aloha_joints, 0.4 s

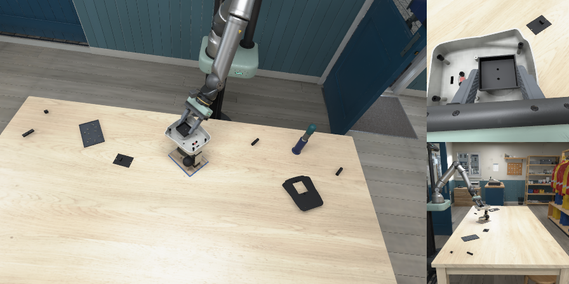R joints -19 34 -23 122 -117 18 -23, 582 -106 971, 53 -45 -72, -65 -76 0, 56. Torso joints 588. Base. Camera 1216 -13 1788, -57 3 -82, -8 99 9
[-0.333, 0.601, -0.410, 2.134, -2.034, 0.309, -0.405, 0.51, 0.588, 0.000, 0.000, 0.000]

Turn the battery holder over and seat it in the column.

[-0.307, 0.616, -0.382, 2.133, -2.076, 0.327, -0.366, 0.41, 0.588, 0.000, 0.000, 0.000]
